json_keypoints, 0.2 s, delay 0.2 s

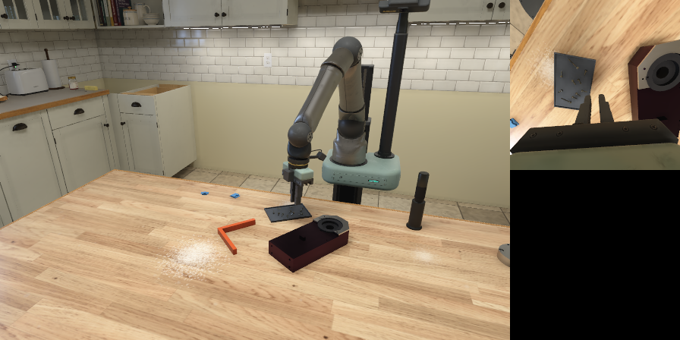R 532 -126 82, 3 -3 -100, 66 75 0, 13. Base. Camera 1518 95 608, -87 -32 -38, -34 94 -2
{"arm": {"points": [527.6, -123.2, 202.1, 520.6, -138.8, 82.2, 542.7, -113.9, 82.3]}, "base": [0.0, 0.0, 0.000]}

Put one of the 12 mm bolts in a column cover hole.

{"arm": {"points": [507.1, -145.1, 191.3, 494.3, -157.4, 71.5, 524.9, -144.1, 71.5]}, "base": [0.0, -0.1, 0.000]}
